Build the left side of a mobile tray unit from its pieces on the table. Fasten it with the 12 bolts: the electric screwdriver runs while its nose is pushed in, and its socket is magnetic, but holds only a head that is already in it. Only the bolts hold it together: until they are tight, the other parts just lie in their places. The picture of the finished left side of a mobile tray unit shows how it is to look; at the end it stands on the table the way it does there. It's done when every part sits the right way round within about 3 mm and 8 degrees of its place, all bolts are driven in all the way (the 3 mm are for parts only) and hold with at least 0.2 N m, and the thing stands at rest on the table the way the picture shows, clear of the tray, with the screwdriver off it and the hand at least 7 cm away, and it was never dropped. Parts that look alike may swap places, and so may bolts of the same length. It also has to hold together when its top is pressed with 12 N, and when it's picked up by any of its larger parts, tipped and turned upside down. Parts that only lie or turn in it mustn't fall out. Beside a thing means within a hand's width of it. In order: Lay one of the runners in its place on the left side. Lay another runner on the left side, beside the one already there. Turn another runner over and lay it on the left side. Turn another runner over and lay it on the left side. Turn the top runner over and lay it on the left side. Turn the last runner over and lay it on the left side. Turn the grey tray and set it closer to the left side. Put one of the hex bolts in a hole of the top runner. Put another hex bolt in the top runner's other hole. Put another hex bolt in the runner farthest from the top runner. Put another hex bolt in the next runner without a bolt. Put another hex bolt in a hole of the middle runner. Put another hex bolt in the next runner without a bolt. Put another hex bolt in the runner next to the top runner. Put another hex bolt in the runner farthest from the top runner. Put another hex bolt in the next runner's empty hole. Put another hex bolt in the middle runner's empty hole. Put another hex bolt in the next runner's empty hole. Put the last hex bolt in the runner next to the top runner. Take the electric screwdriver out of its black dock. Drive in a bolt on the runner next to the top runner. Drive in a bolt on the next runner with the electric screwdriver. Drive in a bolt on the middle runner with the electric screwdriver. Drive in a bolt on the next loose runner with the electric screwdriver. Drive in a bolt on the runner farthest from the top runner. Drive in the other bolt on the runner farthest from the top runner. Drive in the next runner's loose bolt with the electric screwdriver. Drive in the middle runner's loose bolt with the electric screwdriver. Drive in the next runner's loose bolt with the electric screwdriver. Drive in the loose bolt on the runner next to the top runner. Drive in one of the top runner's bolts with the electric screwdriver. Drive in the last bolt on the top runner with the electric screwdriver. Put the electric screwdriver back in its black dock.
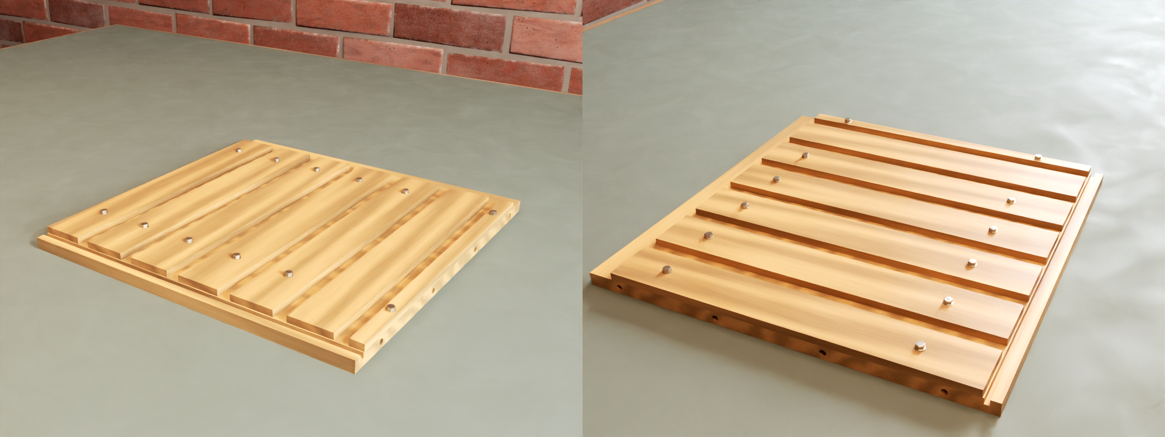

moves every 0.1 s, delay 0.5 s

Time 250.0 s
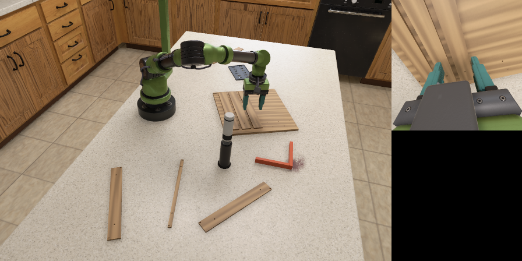C540 R560676486500600500600500498056e493596450

R503499446499511500500e496508493
R498500447499511500500
R492500448500511500500
R486499448500510500500
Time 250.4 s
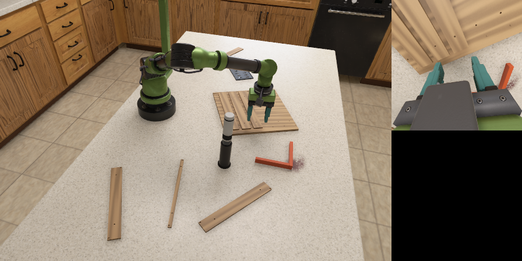C540 R562674463500600500598500481056e488597446

R483500449499510500500e487507491
R481501449499510500500
R479502451500510500500
R477502452500510500500e492502496
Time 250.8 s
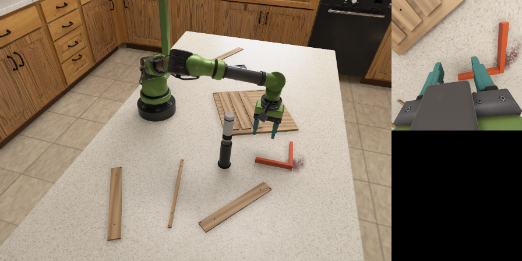C540 R563673440500600500594500465056e486600443

R473502454500509500500e494496500
R470502456499509500500e495493502
R468502457499509500500e496495501
R467502457500509500500e498499500
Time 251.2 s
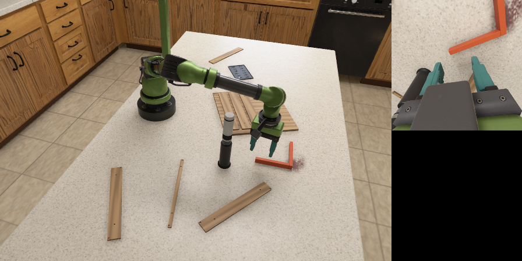C540 R555673418500600500587500451056e482603440

R465503459500509500500e500502499
R464505461500509500500e500504498
R462505462499509500500e499507496
R460506464499509500500e498510495
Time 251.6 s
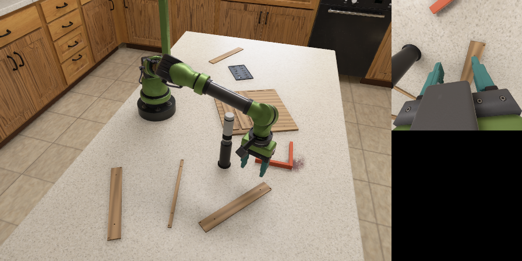C540 R544674398500600500580500440056e479601440

R459507466500509500500e499513494
R461507467500509500500
R466510471499507500500e498523490
R471513476499506501500
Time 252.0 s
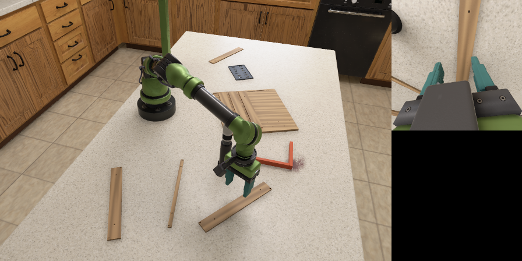C540 R528676381500600500571500430056e479603439

R480514484500504501500
R486515490500503500500
R493512494
R498509497
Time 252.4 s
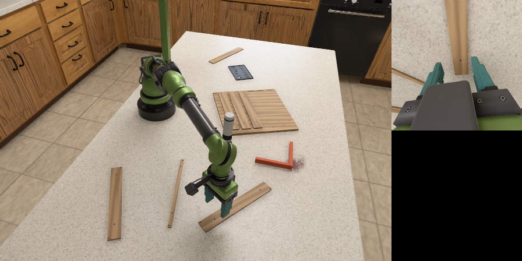C540 R512679366500600500561500421056e478611435

hold
hold
hold
R500500500
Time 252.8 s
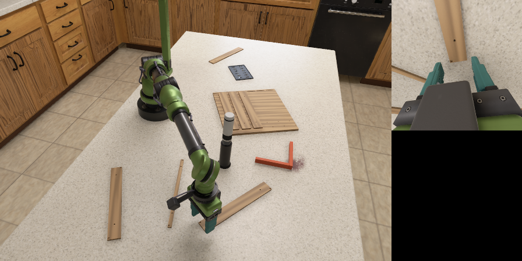C540 R504685360500600500557500418056e477619432

hold
hold
hold
hold
hold
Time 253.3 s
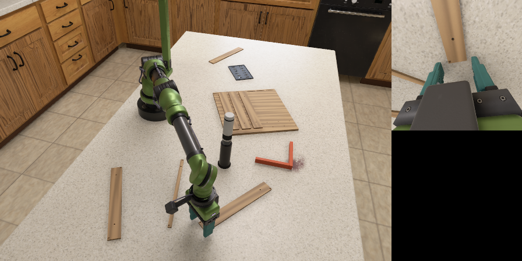C540 R504686360500600500557500418056e477620432

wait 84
R501503500
R501506500
R501508500
R501507499
R501505499
hold
hold
R500500500500500500460
R500500500500500500460
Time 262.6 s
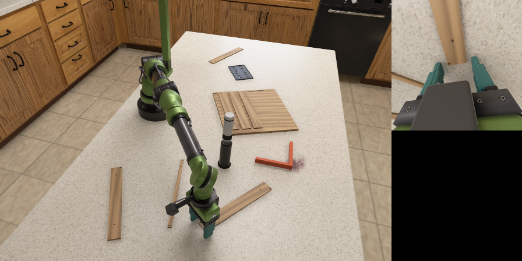C540 R504689360500600500557500418056e477622432

R500500500500500500460
hold
R500500500500500500460
R500500500500500500490
R500500500500500500490
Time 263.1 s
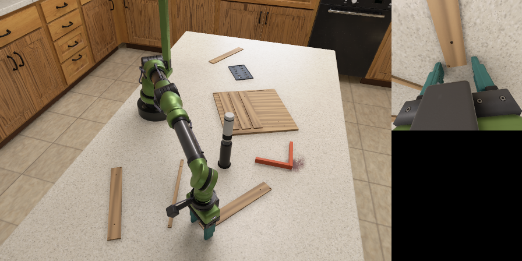C540 R504690360500600500557500418056e478622432

R500500500500500500490
hold
hold
hold
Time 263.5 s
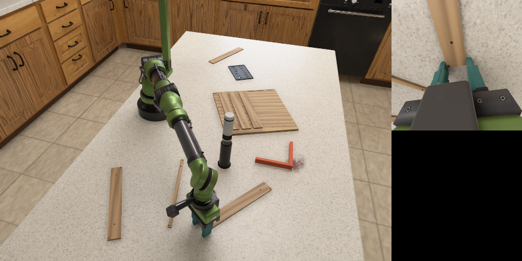C540 R504690360500600500557500418037e478622432

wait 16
R500499500
R500496500
R501491501
R506486504500501500500
R512483508500502500500
R521482513500503501500
R528482519500504501500
R536485525499505501500
R540488528499506502500
R542491531500507502500
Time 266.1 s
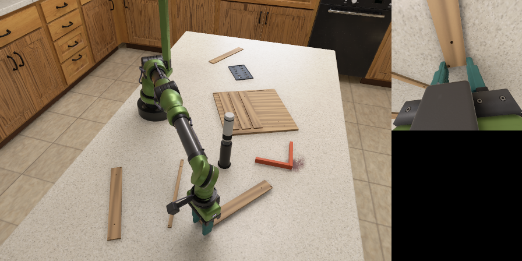C540 R506685361500600500556500417037e478618433

R541492533500507501500
R539494537499506501500
R536496540500506501500
R534497543500507501500
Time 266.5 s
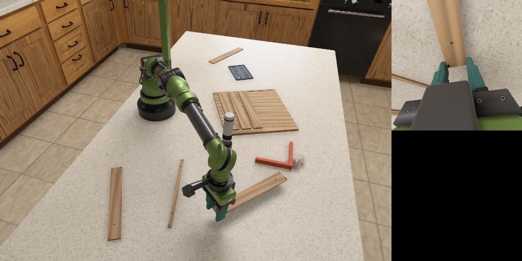C540 R519679369498600498550500414037e485608439

R533498544500507501500
R534498544500507500500
R534497543501507500500e514492517
R534497543500507501500
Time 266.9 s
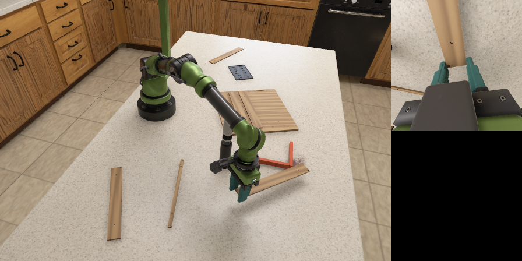C540 R536676384495600497542500409037e493600446

R533499544500507501500
R533499544500507500500
R532498543500507500500
R528497545500507501500
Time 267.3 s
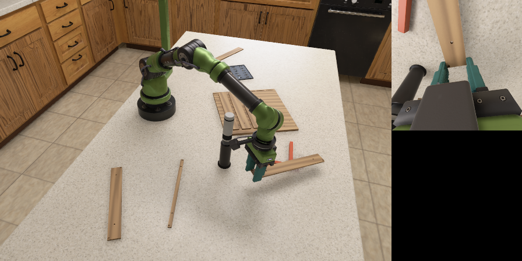C540 R550675403494600498532500405037e499595455

R523497547501507501500
R518496549501507501500
R514496550500507501500
R511495552500507501500e504490520
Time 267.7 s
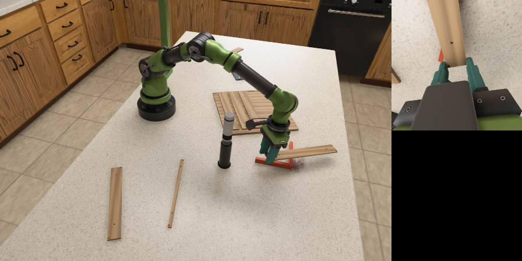C540 R564674422492600498522500402037e507594463

R509495553500507501500
R507495553500507502500
R507495554501507502500
R508496554501508501500
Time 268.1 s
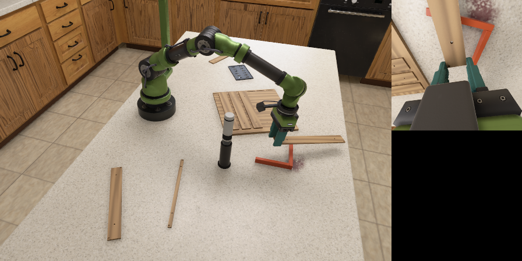C540 R573673442490600499511500401037e511591473

R509497554500508501500
R507497554500507502500
R504496554501507502500
R500494554501508502500
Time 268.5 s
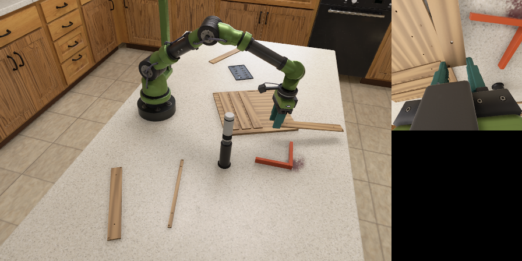C540 R577671465488599500500500400037e512587482

R496492553501508503500
R490490552501508504500
R485489551502508505500
R482487550502507505500
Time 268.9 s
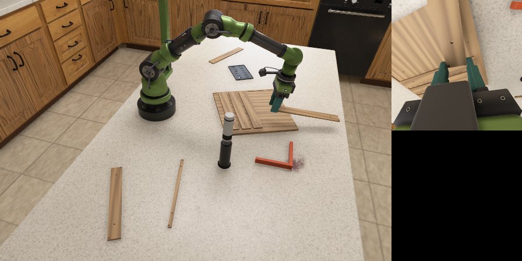C540 R580669488486599501489500401037e515586492

R481486551502508506500
R480487551502508506500
R480488551502508506500
R481487551503508506500
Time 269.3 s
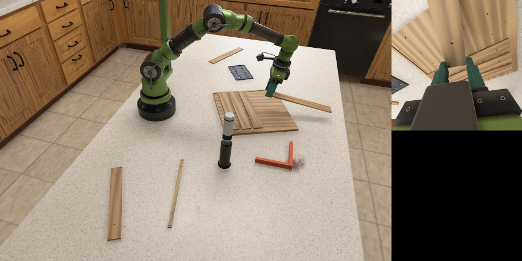C540 R577665511481598504477500403037e514584501

R481485550503508506500
R479481548504508507500
R475478546505508509500
R472476542506508510500e494495504
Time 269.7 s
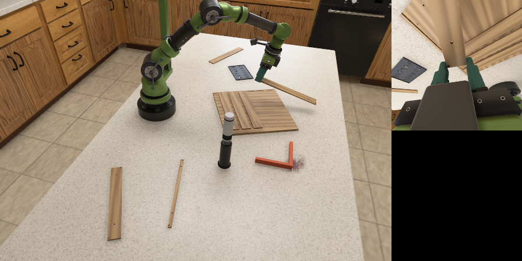C540 R568660532474596510466500406037e511581509

R470476536506508511500
R480483522505505507500
R492493509
hold
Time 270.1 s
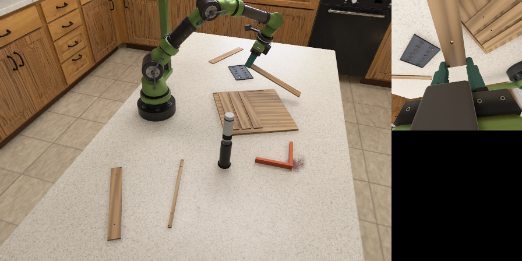C540 R559653553466592518455500411037e509579514

hold
hold
R500500499499500500500
hold
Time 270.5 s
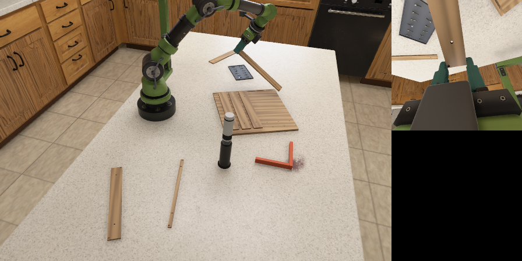C540 R549645566457586528447501415037e507577515

hold
hold
hold
hold
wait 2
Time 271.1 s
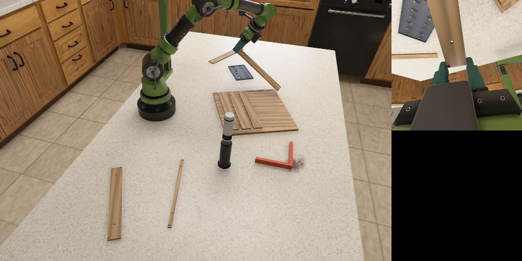C540 R549645566457586527447500415037e507577515

hold
R495496506501501502500
R482484520505505507500
R470474531508507511500
R465469534509508512500
R463468533511508514500
R462467531513508516500
R463468527515508517500
R464469523517508518500
R465472519518507519500
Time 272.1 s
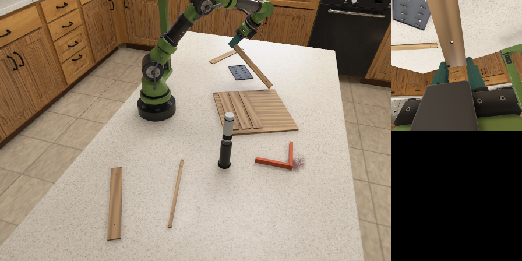C540 R540637575450578537441500419037e503574515

R468477516519506519500
R473483513520505518500
R477492509521505518500
R480499506521504518500
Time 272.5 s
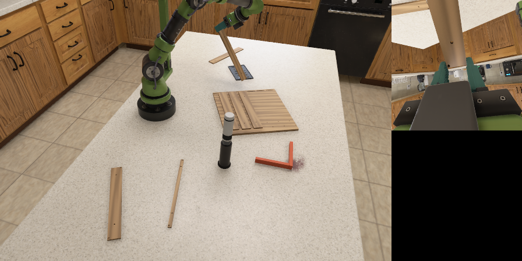C540 R522622588439552560430500428037e496569513

R483505505520503517500
R488509503517502514500
R493513501514501511500
R498514498510501508500
